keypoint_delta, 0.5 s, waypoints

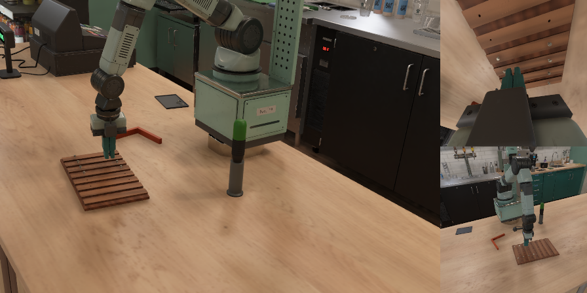R -290 678 1408, -3 100 8, -93 0 -36, 6. Camera 736, 2 41 91, 100 -6 0

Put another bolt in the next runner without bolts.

R491512364458481564471480566
